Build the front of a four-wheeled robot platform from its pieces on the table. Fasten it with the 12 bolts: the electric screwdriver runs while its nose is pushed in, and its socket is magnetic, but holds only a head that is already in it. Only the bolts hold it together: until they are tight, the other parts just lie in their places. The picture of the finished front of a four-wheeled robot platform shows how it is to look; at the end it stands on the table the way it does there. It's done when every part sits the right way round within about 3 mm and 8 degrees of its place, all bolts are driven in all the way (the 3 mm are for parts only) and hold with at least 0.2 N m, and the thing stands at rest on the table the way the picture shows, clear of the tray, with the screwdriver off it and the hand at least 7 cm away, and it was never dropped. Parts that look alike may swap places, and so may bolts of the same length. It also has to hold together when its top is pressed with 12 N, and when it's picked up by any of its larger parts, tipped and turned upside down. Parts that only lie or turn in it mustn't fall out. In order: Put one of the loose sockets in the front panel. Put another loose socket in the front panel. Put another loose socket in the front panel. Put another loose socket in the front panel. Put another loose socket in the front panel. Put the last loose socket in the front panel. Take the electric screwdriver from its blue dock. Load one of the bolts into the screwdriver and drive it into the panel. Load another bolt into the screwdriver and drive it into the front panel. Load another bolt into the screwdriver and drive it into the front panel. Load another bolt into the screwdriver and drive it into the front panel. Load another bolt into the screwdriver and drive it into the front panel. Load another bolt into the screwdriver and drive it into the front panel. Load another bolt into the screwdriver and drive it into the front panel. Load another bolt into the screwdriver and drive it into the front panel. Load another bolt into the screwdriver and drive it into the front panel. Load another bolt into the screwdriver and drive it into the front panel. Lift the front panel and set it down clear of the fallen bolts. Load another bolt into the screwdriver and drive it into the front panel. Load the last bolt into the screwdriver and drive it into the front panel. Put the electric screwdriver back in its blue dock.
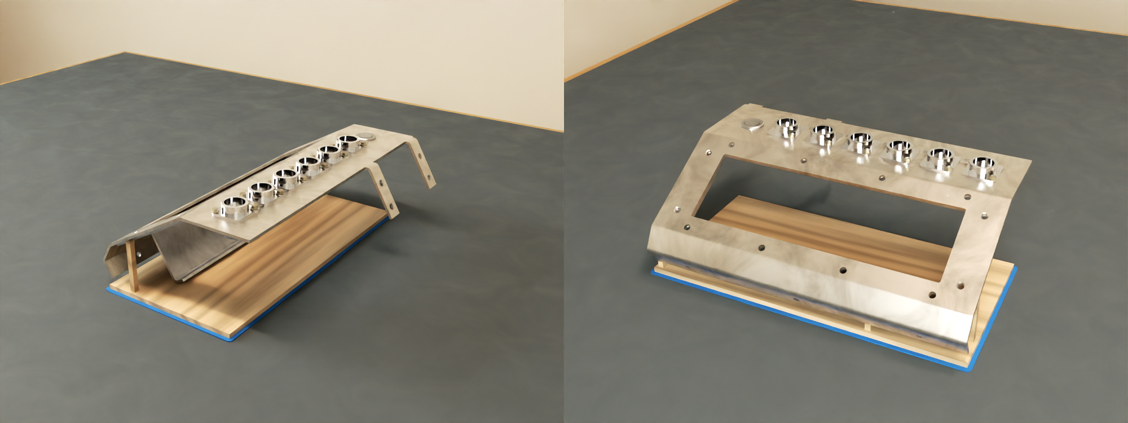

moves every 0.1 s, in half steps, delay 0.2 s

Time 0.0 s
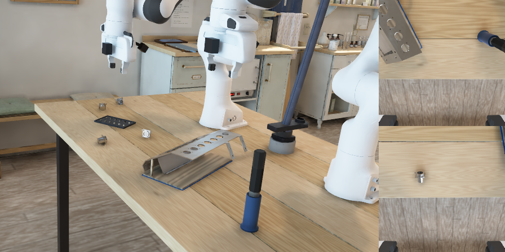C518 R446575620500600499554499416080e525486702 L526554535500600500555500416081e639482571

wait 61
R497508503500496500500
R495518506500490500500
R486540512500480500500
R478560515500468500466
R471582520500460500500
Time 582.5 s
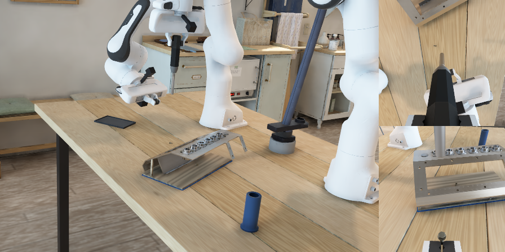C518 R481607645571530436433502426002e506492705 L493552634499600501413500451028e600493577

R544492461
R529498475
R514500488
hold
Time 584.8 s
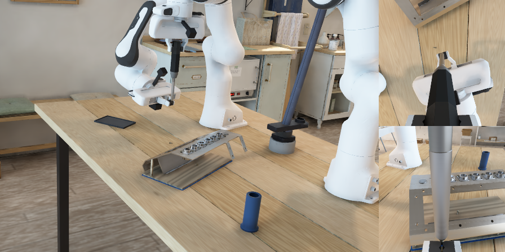C518 R493604634573521434433501426002e509491702 L494556634499600501413500451028e600493577

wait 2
L500500500500490500500
L500500500500466500500
L500500500501444499500
L499500501501428499500
L499498501501422499500
L499498501500422500500
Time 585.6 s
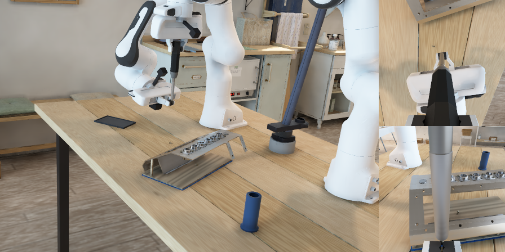C518 R493604634573521435433501426002e509491702 L494557633499600501427500432028e600493577

L500498500503422500500
L500498500503422500500
L500500500500444500500
L500500500500486500500
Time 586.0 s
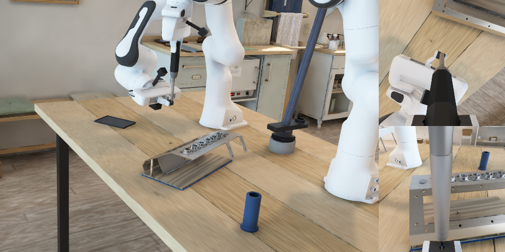C518 R493604634573521435433500426001e509491702 L493557634499600501477500403028e601493578

L500502500500514500500
hold
L500498500
hold
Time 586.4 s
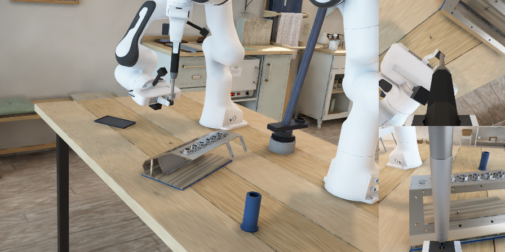C518 R493604634573521434433501426002e509491702 L493557633499600501496501400028e601493579

hold
hold
R500500500500500500514
R500500500500500500508
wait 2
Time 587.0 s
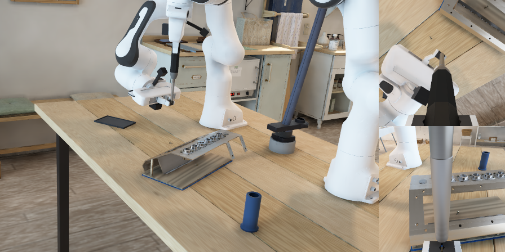C518 R493604634573521434433501426009e509491702 L493557633499600501495501400028e601493579

hold
hold
hold
hold
hold
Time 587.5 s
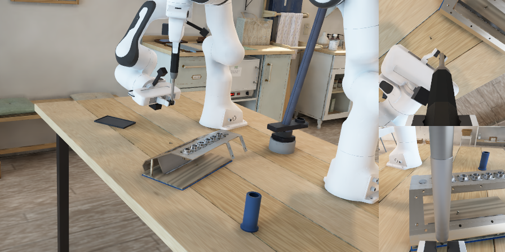C518 R493604634573521434433501426009e509491702 L493557633499600501495501400028e601493579

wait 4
R499500501 L500496500
R489500509 L501486499
R478500521497500503500 L504478490
R465502533492496514500 L511486461
R460508537484492529500 L521504430
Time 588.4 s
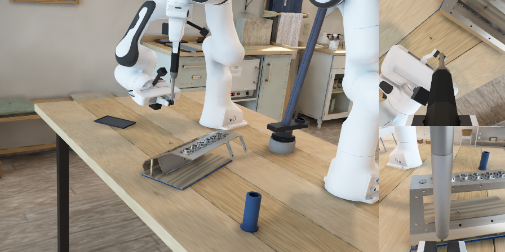C518 R493604634573521434433500426009e508491702 L494556633499600501494501400028e601493579

R478514524472484551500 L529514410
R500518506463476567500 L536516405
R511518494459470574500 L538516399
R514520494461466575500 L538514399
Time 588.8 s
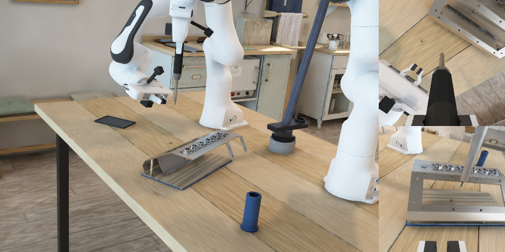C518 R486606641571528436440477423009e508491704 L498556621498600501494501400028e609488576

R514520494462462574500 L538516399
R513522495463460572500 L537516404
R513522495466456569500 L536518402
R513520495469452569500 L534516404
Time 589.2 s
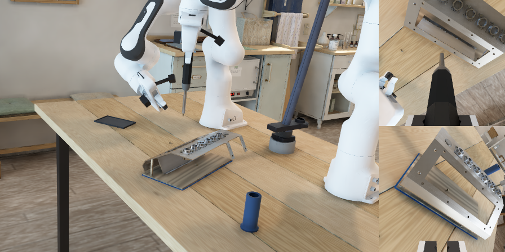C518 R488610640566547441485432428009e515488705 L506560600498600501494501400028e622484573

R511518494470448568500 L532522410
R511518494472444566500 L525528425
R513518495474440563500 L517532458
R511520494477438560500 L508528486
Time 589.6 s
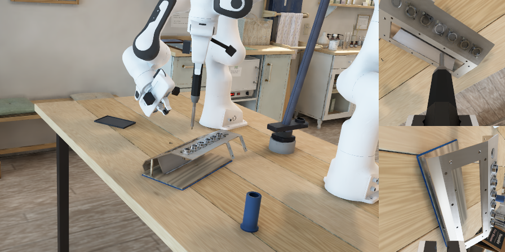C518 R491614639556565449545424453009e522486704 L513564580498600501494501400028e630483572

R511520494480434557500 L503516500
R511518497481432556500 L500506500
R511518497484428553500
R513518495488426549500
